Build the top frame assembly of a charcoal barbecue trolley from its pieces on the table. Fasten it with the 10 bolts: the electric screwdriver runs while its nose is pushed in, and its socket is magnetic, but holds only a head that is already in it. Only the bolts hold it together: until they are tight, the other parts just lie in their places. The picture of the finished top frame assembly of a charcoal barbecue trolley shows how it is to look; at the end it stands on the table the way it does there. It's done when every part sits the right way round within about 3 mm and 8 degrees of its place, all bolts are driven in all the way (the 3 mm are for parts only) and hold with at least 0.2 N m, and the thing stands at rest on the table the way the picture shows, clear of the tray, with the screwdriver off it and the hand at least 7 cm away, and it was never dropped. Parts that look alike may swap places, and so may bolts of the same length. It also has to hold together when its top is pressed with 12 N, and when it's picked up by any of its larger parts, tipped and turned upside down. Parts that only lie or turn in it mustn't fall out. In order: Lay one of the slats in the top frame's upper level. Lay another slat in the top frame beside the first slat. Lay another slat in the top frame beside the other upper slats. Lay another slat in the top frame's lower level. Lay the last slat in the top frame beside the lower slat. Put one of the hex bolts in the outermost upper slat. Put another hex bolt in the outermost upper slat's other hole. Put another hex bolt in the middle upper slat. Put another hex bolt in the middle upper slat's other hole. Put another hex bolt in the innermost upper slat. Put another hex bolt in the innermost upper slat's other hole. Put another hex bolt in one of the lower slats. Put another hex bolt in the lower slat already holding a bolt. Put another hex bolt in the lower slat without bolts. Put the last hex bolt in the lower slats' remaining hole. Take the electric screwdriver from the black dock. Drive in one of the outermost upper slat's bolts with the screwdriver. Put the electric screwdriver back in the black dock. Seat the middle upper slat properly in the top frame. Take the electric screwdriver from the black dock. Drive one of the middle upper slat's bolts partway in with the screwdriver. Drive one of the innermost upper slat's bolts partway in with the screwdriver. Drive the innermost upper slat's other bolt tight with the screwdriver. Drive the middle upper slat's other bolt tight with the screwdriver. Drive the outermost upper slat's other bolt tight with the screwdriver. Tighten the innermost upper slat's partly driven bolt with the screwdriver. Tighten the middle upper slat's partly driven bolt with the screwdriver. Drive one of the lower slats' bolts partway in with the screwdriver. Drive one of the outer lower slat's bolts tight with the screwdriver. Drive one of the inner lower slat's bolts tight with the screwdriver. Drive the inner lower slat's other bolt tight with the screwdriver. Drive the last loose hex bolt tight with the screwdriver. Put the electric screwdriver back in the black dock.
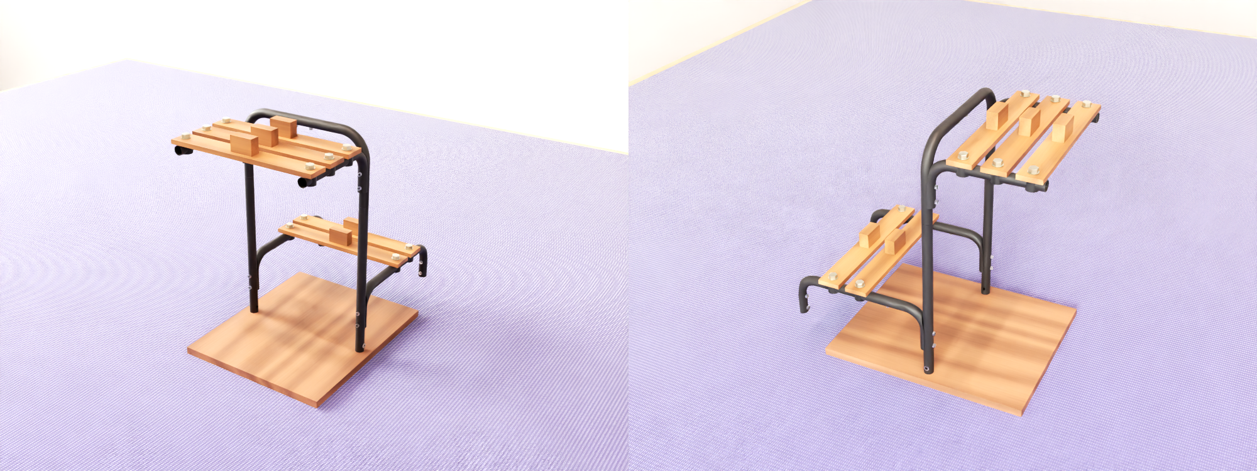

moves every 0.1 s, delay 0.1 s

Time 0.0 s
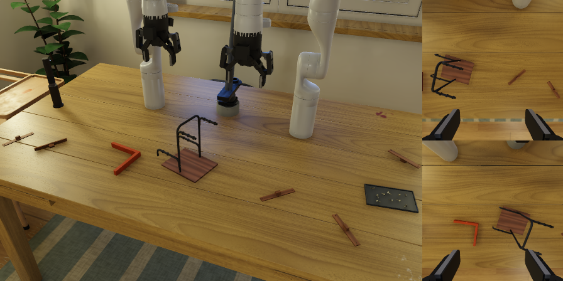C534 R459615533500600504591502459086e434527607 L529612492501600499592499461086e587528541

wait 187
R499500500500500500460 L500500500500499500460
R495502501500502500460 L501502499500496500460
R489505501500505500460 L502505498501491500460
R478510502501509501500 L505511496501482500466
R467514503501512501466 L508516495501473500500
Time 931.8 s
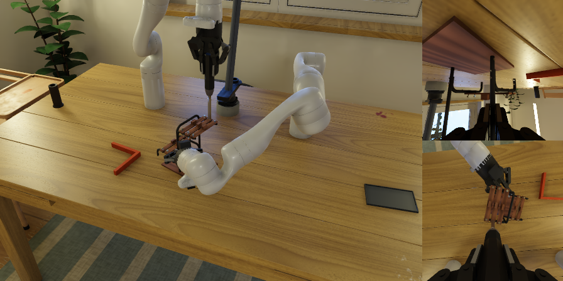C534 R501613513499600495413502549031e470537586 L472680496470541586405497468006e565619461

R500501500
hold
hold
hold
hold
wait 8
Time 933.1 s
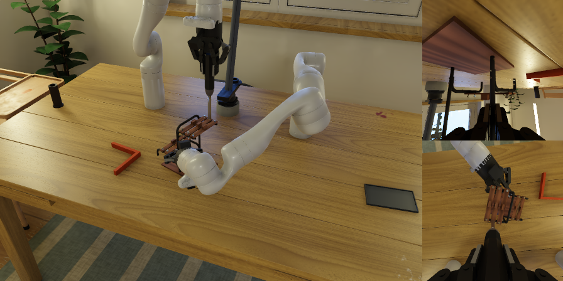C534 R502613513499600495413502549031e470537586 L472680496470541586405497468006e565619461

hold
hold
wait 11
R500502500
R500503500
R500505500
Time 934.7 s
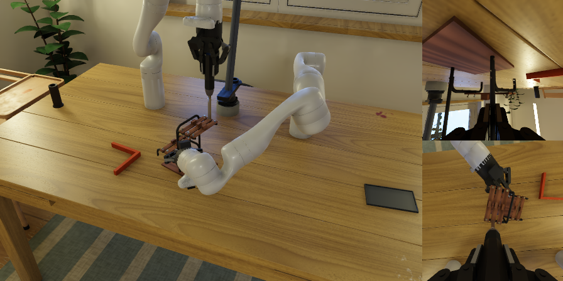C534 R502613513499600495413502549031e470537586 L472680496470541586405497468006e565619461

R500507500
R500507500
hold
hold
hold
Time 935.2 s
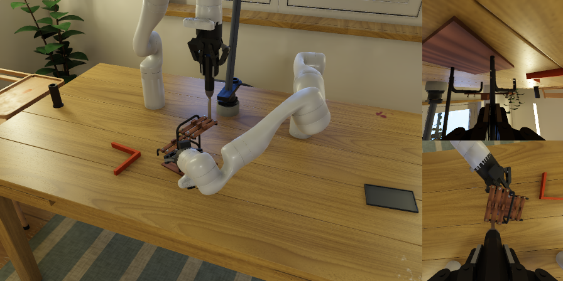C534 R501614513499600495413502549031e469537586 L472680496470541586405497468006e565619461

hold
hold
hold
hold
R500503500
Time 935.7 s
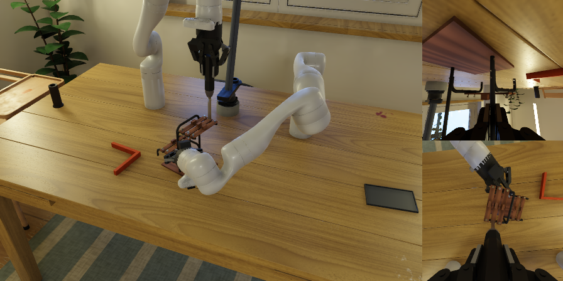C534 R501614513499600495413502549031e469537586 L472680496470541586405497468006e565619461

R500499500
R500498500
hold
hold
hold
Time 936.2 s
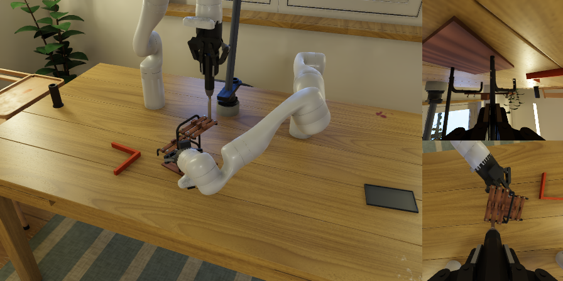C534 R501613513499600495413502549031e469537586 L472680496470541586405497468006e565619461

hold
hold
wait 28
R500499500
R500496500
R500492500
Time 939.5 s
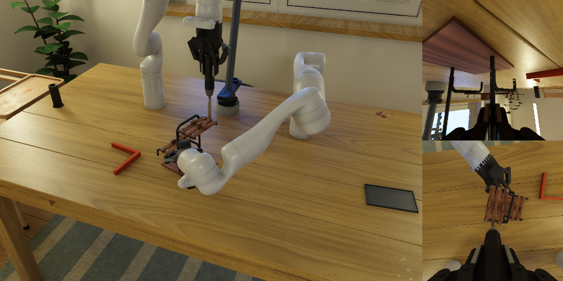C534 R501613513499600495413502549031e469537586 L472680496470541586405497468006e565619461

R500487500
R499487501
R498492501
R494496504
R489499508501500499500
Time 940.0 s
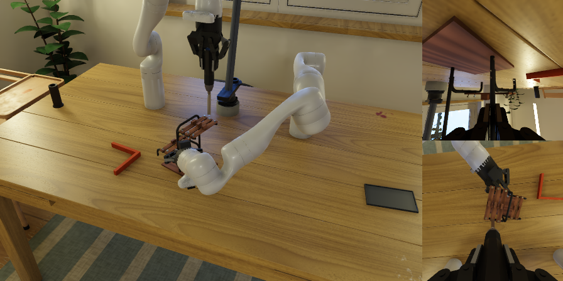C534 R501609514499600495413502549031e469537586 L472680496470541586405497468006e565619461

R489504508
R494507505
R498506502
hold
hold
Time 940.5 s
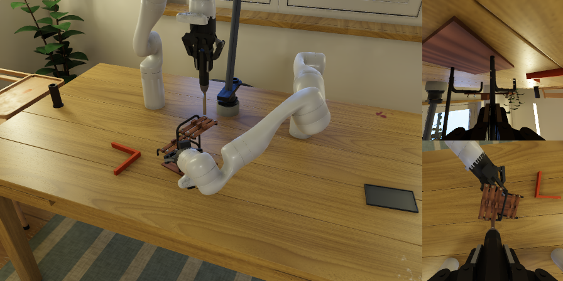C534 R497611517500600496413502549031e466535589 L472680496470541586405497468006e565619461

hold
hold
hold
hold
hold
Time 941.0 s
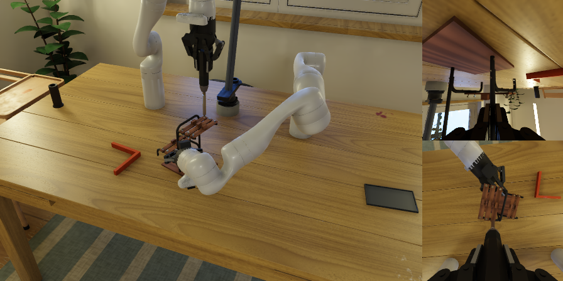C534 R497611517500600496413502549031e466535589 L472680496470541586405497468006e565619461

hold
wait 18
R500501500
R500503499e504501501
R500503499
hold
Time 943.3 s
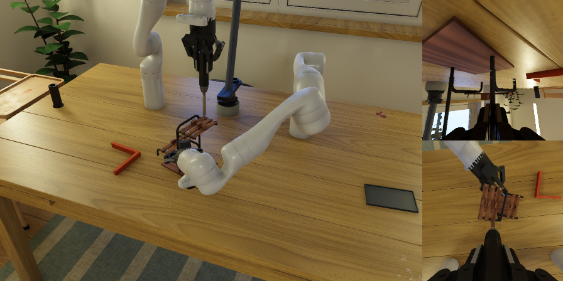C534 R497612516500600496413502549031e467535589 L472680496470541586405497468006e565619461

R500500500
hold
hold
hold
hold
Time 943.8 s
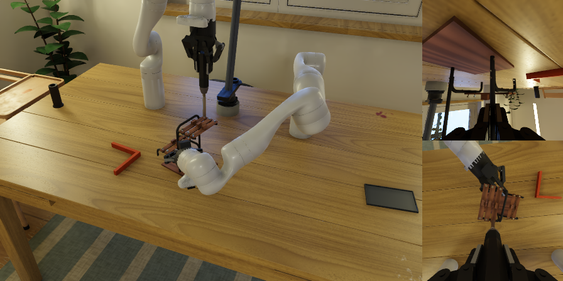C534 R497613516500600496413502549031e467535589 L472680496470541586405497468006e565619461

hold
hold
hold
hold
hold
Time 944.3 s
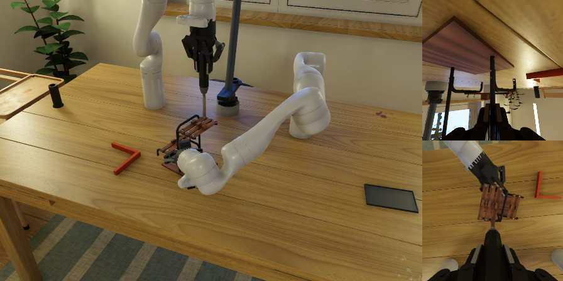C534 R497613516500600496413502549031e467535589 L472680496470541586405497468006e565619461

hold
hold
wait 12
R500500500
R500502500
R500505500
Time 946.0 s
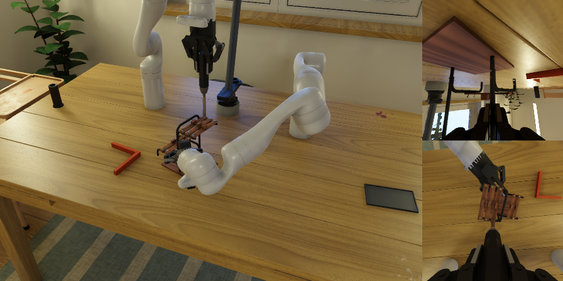C534 R497613516500600496413502549031e467535589 L472680496470541586405497468006e565619461

R500508500
R500509500
hold
hold
hold
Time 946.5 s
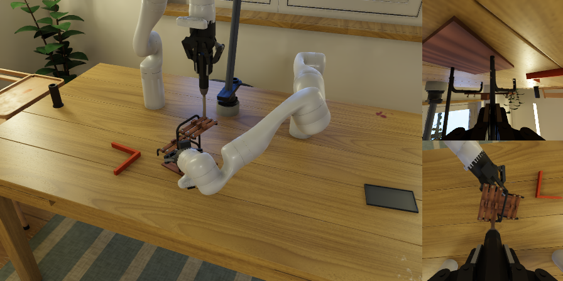C534 R497614516500600496413502549031e467535590 L472680496470541586405497468006e565619461

hold
hold
hold
hold
R500505500
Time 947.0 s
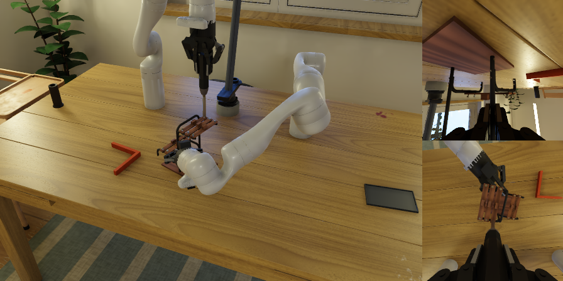C534 R497614516500600496413502549031e467535589 L472680496470541586405497468006e565619461

R500501500
R500499500
R500500500
hold
hold
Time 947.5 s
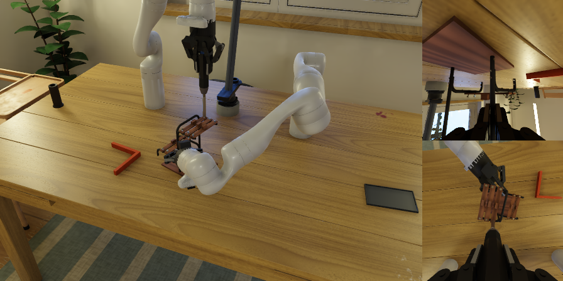C534 R497613516500600496413502549031e467535589 L472680496470541586405497468006e565619461

hold
hold
hold
hold
hold
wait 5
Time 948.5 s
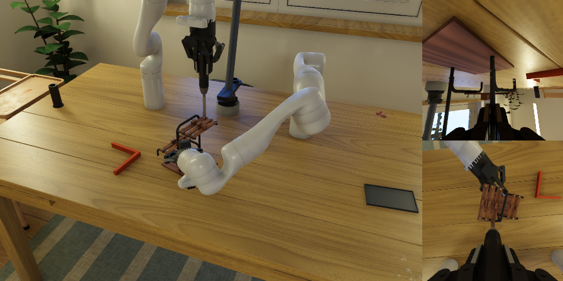C534 R497613516500600496413502549031e467535590 L472680496470541586405497468006e565619461

hold
hold
hold
hold
hold
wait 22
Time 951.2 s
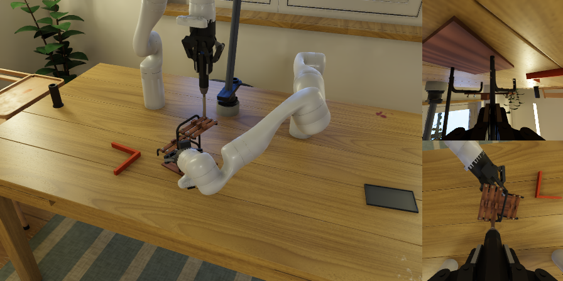C534 R497613516500600496413502549031e467535590 L472680496470541586405497468006e565619461

hold
hold
hold
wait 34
R500498500
R500494500
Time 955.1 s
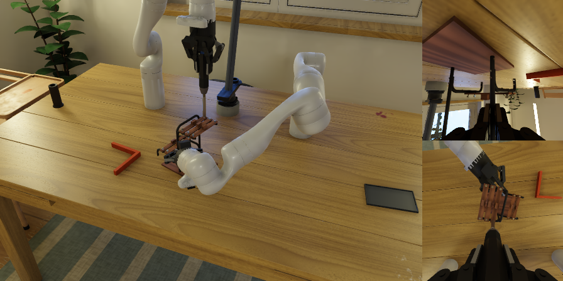C534 R497613516500600496413502549031e467535590 L472680496470541586405497468006e565619461

R500490500
R500486500
R498489498
R496493495
R489496486
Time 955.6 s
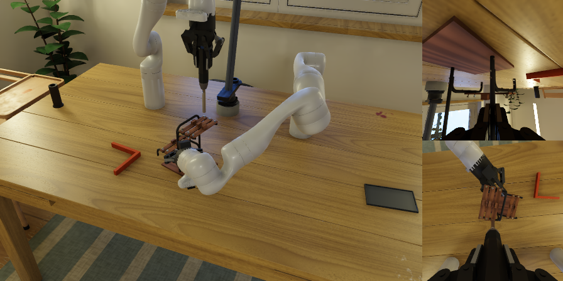C534 R497608516500600496413502549031e467535589 L472680496470541586405497468006e565619461

R481498477
R473499470
R471500467
R474502469
R479503475
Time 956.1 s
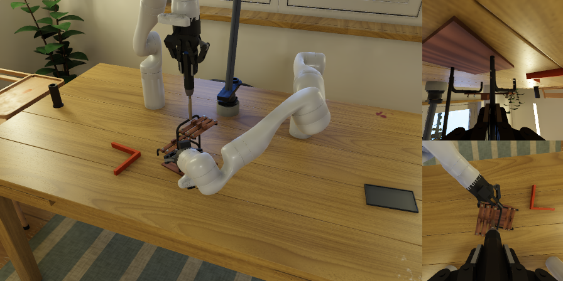C534 R485608502500600496413502549031e465539579 L472680496470541586405497468006e565619461

R487505484
R494507492
R499507498
R500502500
hold
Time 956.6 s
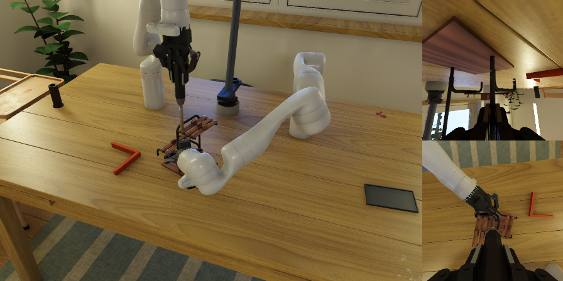C534 R480611496500600496413502549031e464542572 L472680496470541586405497468006e565619461

hold
hold
hold
hold
hold
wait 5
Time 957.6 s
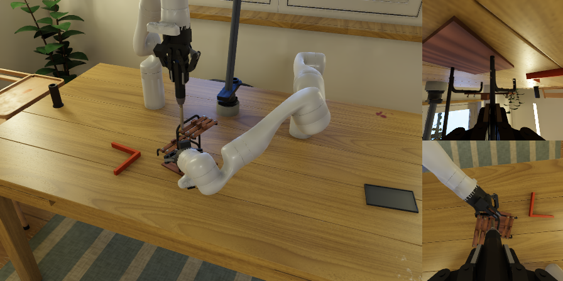C534 R480611496500600496413502549031e464542573 L472680496470541586405497468006e565619461

hold
hold
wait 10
R500500500
R500501501499500500500
hold
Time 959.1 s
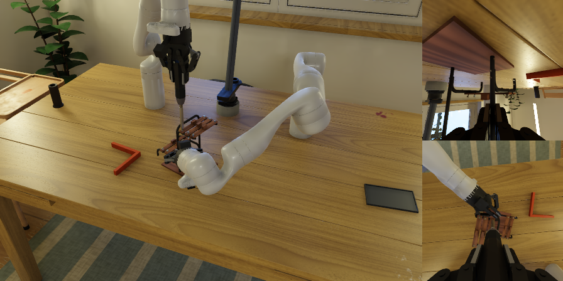C534 R480611496500600496413502549031e464542573 L472680496470541586405497468006e565619461

hold
hold
hold
hold
hold
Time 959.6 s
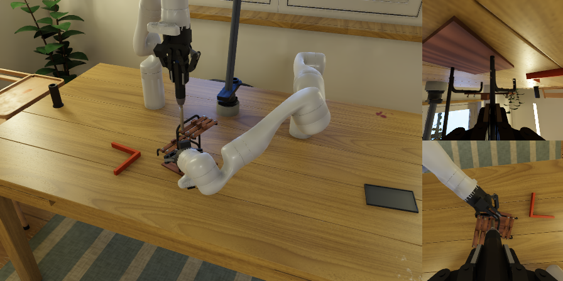C534 R480612496500600495413502549031e464541574 L472680496470541586405497468006e565619461

hold
hold
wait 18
R500500500
R500501500
R500502500
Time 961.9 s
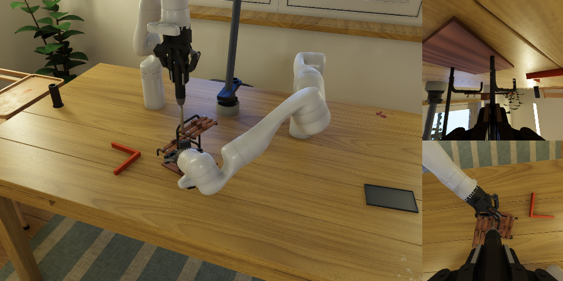C534 R480612496500600495413502549031e464541574 L472680496470541586405497468006e565619461

hold
hold
hold
hold
hold
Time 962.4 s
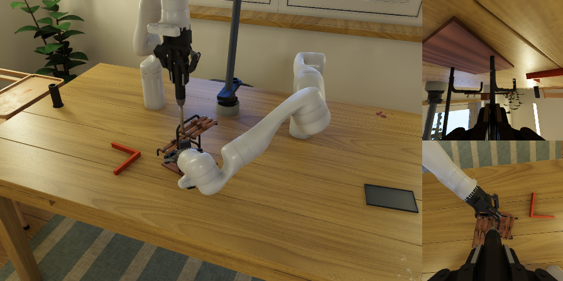C534 R480612496500600495413502549031e464541574 L472680496470541586405497468006e565619461

hold
hold
hold
hold
hold
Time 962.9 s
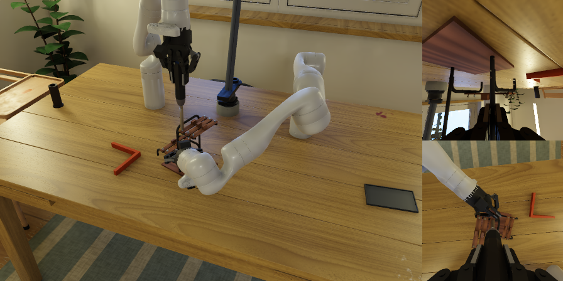C534 R480612496500600495413502549031e464541574 L472680496470541586405497468006e565619461

hold
hold
hold
hold
hold
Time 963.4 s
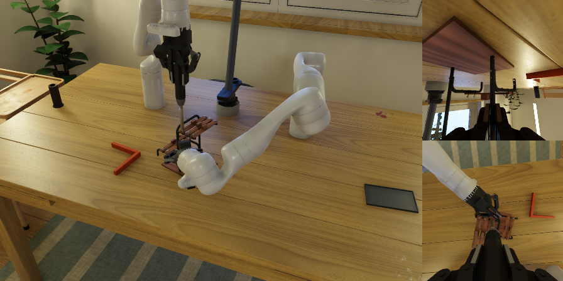C534 R480612496500600495413502549031e464541574 L472680496470541586405497468006e565619461

hold
hold
hold
hold
hold
